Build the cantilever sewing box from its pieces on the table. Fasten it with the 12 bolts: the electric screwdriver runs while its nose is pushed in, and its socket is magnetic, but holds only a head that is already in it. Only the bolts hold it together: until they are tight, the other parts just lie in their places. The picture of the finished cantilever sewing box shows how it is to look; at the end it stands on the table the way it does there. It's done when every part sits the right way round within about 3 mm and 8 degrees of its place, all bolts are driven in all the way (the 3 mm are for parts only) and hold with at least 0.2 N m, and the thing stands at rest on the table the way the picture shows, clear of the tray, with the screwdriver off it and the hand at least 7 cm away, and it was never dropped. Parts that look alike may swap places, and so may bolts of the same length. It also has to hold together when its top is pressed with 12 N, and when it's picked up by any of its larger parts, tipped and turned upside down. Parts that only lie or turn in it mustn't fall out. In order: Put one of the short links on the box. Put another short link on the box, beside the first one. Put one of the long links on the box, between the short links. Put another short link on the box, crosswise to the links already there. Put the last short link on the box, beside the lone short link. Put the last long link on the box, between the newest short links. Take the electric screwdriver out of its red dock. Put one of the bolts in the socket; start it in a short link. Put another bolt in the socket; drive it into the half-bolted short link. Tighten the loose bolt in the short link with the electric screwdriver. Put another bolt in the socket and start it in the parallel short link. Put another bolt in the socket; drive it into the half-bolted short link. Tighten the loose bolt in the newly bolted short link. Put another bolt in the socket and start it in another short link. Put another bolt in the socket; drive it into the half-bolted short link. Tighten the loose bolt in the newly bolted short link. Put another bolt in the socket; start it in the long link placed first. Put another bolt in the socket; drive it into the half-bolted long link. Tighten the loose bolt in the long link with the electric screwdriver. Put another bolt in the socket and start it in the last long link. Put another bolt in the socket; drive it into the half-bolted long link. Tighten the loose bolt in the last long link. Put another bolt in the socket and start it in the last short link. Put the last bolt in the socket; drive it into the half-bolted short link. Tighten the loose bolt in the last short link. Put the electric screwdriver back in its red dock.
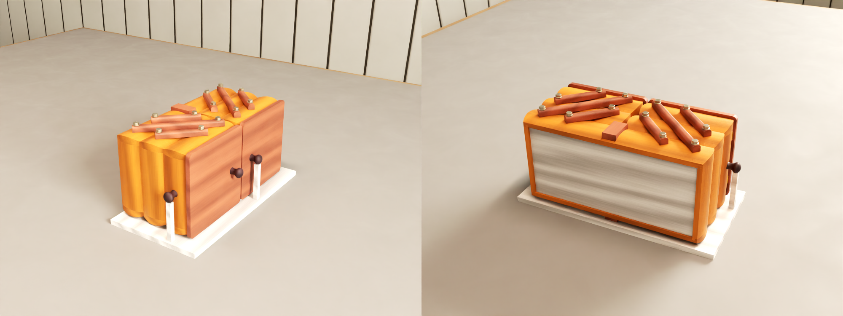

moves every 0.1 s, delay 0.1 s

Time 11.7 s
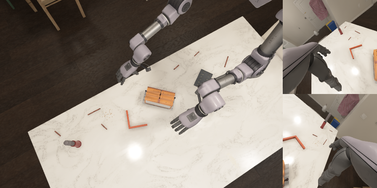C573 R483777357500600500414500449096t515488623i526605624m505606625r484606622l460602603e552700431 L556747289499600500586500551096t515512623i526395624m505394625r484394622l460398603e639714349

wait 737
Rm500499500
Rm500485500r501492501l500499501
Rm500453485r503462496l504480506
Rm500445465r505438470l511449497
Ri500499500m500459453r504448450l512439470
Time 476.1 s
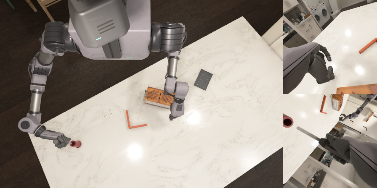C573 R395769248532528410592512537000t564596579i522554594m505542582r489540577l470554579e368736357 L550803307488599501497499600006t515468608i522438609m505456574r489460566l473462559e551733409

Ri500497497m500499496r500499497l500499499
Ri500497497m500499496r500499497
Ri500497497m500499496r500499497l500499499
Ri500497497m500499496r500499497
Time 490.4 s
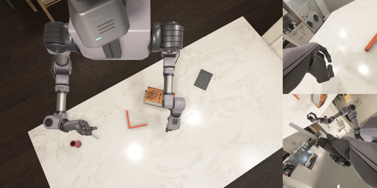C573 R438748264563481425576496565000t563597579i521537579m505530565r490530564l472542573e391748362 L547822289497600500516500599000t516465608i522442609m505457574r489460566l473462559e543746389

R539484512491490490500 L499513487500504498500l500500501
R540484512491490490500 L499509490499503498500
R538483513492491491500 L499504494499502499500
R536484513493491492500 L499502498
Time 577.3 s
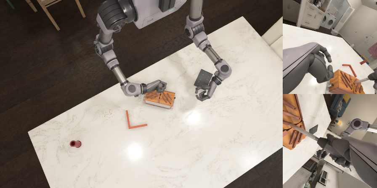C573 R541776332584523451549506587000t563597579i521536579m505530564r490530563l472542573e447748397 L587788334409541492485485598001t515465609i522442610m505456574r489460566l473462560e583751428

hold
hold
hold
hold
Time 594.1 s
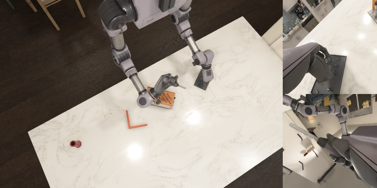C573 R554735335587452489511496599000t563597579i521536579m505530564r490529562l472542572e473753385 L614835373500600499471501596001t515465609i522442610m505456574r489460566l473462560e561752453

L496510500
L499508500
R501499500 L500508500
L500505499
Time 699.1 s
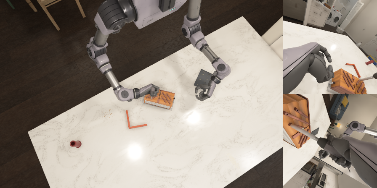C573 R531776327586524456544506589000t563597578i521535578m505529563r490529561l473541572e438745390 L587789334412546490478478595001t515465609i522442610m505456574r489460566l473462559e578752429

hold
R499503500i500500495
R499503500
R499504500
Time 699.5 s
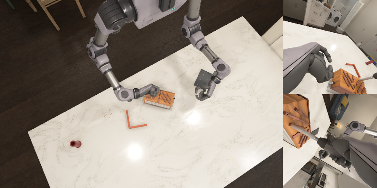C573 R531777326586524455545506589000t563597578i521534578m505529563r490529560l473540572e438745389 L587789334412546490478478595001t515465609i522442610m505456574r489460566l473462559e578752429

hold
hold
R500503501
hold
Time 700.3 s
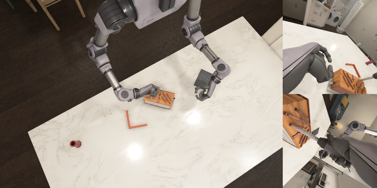C573 R531777326586524455545506589000t563597578i521534578m505529563r490529560l473540572e438745390 L587789334412546490478478595001t515465609i522442610m505456574r489460566l473462559e578752429

hold
hold
hold
hold
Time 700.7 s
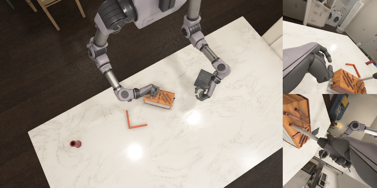C573 R531777326586524455545506589000t563597578i521534578m505529563r490529560l473540572e438745390 L587789334412546490478478595001t515465609i522442610m505456574r489460566l473462559e578752429

hold
hold
hold
hold
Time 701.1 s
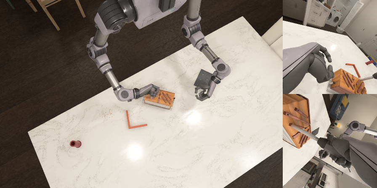C573 R531777326586524455545506589000t563597578i521534578m505529563r490529560l473540572e438745390 L587789334412546490478478595001t515465609i522442610m505456574r489460566l473462559e578752429

hold
hold
hold
hold
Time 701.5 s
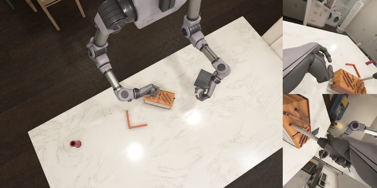C573 R531777326586524455545506589000t563597578i521534578m505529563r490529560l473540572e438745390 L587789334412546490478478595001t515465609i522442610m505456574r489460566l473462559e578752429

hold
hold
hold
hold
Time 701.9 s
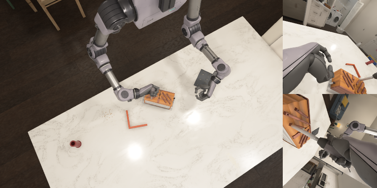C573 R531777326586524455545506589000t563597578i521534578m505529563r490529560l473540572e438745390 L587789334412546490478478595001t515465609i522442610m505456574r489460566l473462559e578752429

hold
hold
hold
hold
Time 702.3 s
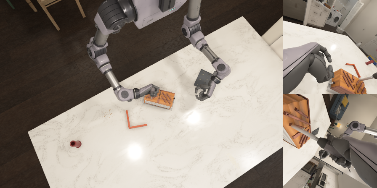C573 R531777326586524455545506589000t563597578i521534578m505529563r490529560l473540572e438745390 L587789334412546490478478595001t515465609i522442610m505456574r489460566l473462559e578752429

hold
hold
hold
hold
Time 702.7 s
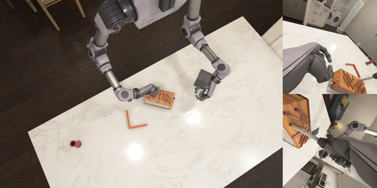C573 R531777326586524455545506589000t563597578i521534578m505529563r490529560l473540572e438745390 L587789334412546490478478595001t515465609i522442610m505456574r489460566l473462559e578752429

hold
hold
hold
hold
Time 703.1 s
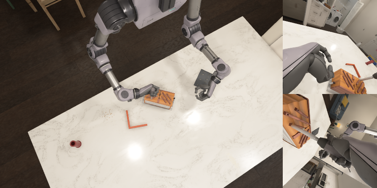C573 R531777326586524455545506589000t563597578i521534578m505529563r490529560l473540572e438745390 L587789334412546490478478595001t515465609i522442610m505456574r489460566l473462559e578752429

hold
hold
hold
hold
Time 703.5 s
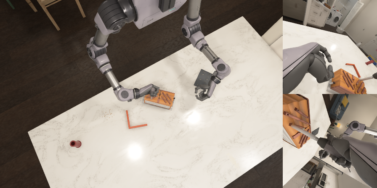C573 R531777326586524455545506589000t563597578i521534578m505529563r490529560l473540572e438745390 L587789334412546490478478595001t515465609i522442610m505456574r489460566l473462559e578752429

hold
hold
hold
hold
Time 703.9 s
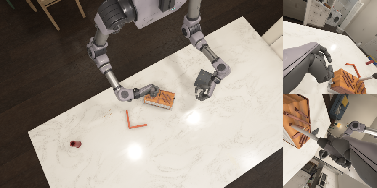C573 R531777326586524455545506589000t563597578i521534578m505529563r490529560l473540572e438745390 L587789334412546490478478595001t515465609i522442610m505456574r489460566l473462559e578752429

hold
hold
hold
hold
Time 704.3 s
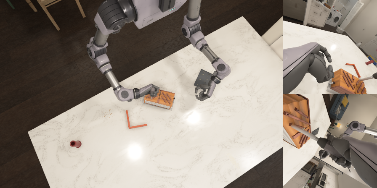C573 R531777326586524455545506589000t563597578i521534578m505529563r490529560l473540572e438745390 L587789334412546490478478595001t515465609i522442610m505456574r489460566l473462559e578752429

hold
hold
R500503501500498499500
R500502502500496499500
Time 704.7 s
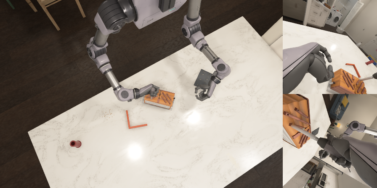C573 R531777326587524456544506590000t563597578i521534578m505529563r490529560l473540572e438745389 L587789334412546490478478595001t515465609i522442610m505456574r489460566l473462559e578752429

R500494502500496500500
R500483501
R500482501
hold
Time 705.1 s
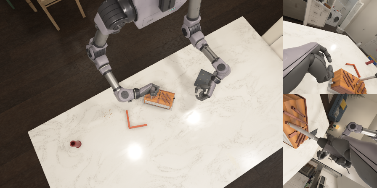C573 R531773327588524459541506591000t563597578i521534578m505529563r490529560l473540572e437745388 L587789334412546490478478595001t515465609i522442610m505456574r489460566l473462559e578752429

R500498500
R500500500500500499500
hold
hold
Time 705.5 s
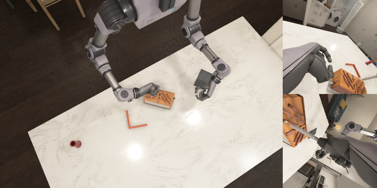C573 R531771327588523459541505591000t563597578i521534578m505529563r490529560l473540572e436745388 L587789334412546490478478595001t515465609i522442610m505456574r489460566l473462559e578752429

hold
R500500500500500501500
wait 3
R502500501
R506500503
R512500507
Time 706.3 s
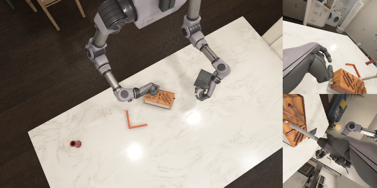C573 R532772327588523459541506591000t563597578i521534578m505529563r490529560l473540572e437745388 L586789334412546490478478595001t515465609i522442610m505456574r489460566l473462559e578752429

R516501510
R518502511
R516503509
R510503506
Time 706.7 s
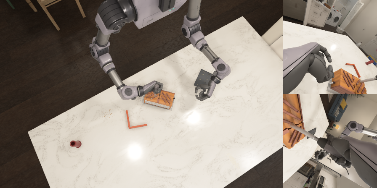C573 R538772331588523459541506591000t563597578i521534578m505529563r490529560l473540572e444747392 L587789334412546490478478595001t515465609i522442610m505456574r489460566l473462559e578752429

R504503503
R501503501
R500501500
hold
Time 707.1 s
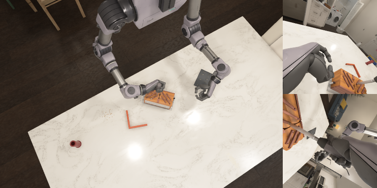C573 R540774333588523459541506591000t563597578i521534578m505529563r490529560l473540572e445748393 L586789334412546490478478595001t515465609i522442610m505456574r489460566l473462559e578752429

hold
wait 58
R500502500
R501505501
R501506501
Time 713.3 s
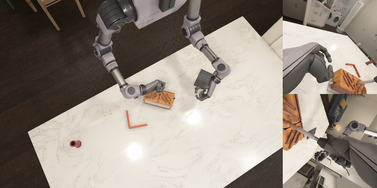C573 R540774333588523459541506591000t563597578i521534578m505529563r490529560l473540572e445748393 L587789334412546490478478595001t515465609i522442610m505456574r489460566l473462559e578752429

R501504500
R500504500
R500504501
R500504501
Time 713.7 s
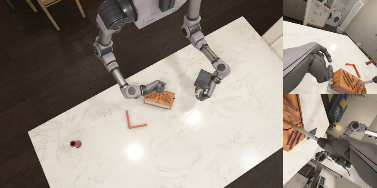C573 R541775333588524459541506591000t563597578i521534578m505529563r490529560l473540572e446748393 L587789334412546490478478595001t515465609i522442610m505456574r489460566l473462559e578752429

hold
R500504501
hold
R500502500
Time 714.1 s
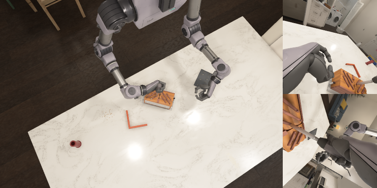C573 R541776333588524459541506591000t563597578i521534578m505529563r490529560l473540572e446748393 L587789334412546490478478595001t515465609i522442610m505456574r489460566l473462559e578752429

R500502500
hold
hold
R500502501
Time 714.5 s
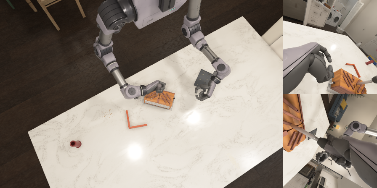C573 R541776332588524459541506591000t563597578i521534578m505529563r490529560l473540572e446748393 L586789334412546490478478595001t515465609i522442610m505456574r489460566l473462559e578752429

hold
R500503501
hold
hold
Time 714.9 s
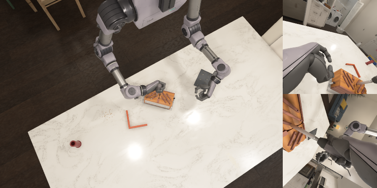C573 R541776333588524459541506591000t563597578i521534578m505529563r490529560l473540572e447748393 L586789334412546490478478595001t515465609i522442610m505456574r489460566l473462559e578752429

hold
hold
R499503500
hold
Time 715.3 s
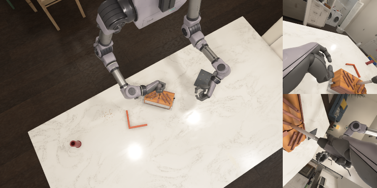C573 R541776333588524459541506591000t563597578i521534578m505529563r490529560l473540572e447748393 L586789334412546490478478595001t515465609i522442610m505456574r489460566l473462559e578752429

hold
R500503501
hold
hold
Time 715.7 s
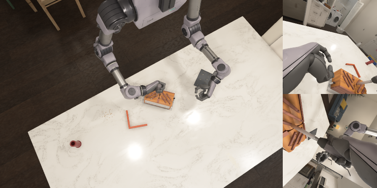C573 R541777332588524459541506591000t563597578i521534578m505529563r490529560l473540572e447748393 L586789334412546490478478595001t515465609i522442610m505456574r489460566l473462559e578752429

hold
Ri500500495
hold
hold
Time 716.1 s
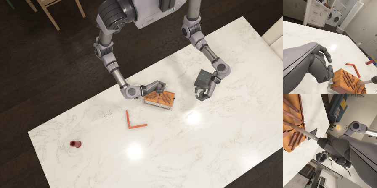C573 R541777332588524459540506591000t563597578i521534578m505529563r490529560l473540572e447748393 L587789334412546490478478595001t515465609i522442610m505456574r489460566l473462559e578752429

hold
Ri500500495
hold
hold
